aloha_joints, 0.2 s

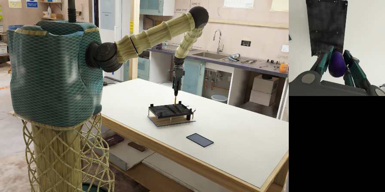R joints 134 49 20 109 111 51 91, 682 -411 228, 1 0 -100, 83 56 1, 32. Torso joints 739. Base. Camera -1062 -978 800, 85 40 -34, 44 -90 4
[2.341, 0.850, 0.344, 1.894, 1.931, 0.899, 1.590, 0.29, 0.739, 0.000, 0.000, 0.000]

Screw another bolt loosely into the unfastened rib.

[2.344, 0.845, 0.341, 1.901, 1.920, 0.892, 1.603, 0.00, 0.739, 0.000, 0.000, 0.000]
